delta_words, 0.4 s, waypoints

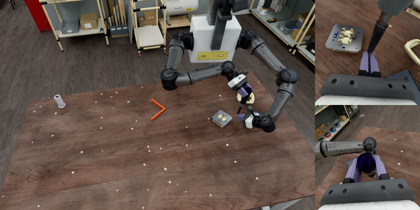R 478 806 791, 59 43 -68, -76 0 -65, 37. L 491 1011 776, -57 48 66, 76 0 65, 3. Base. Camera 1824, -2 75 66, 100 2 0

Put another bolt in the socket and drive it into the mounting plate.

R up 1 tipaway 0 close 10 L up 6 away 1 tipaway 0 close 2
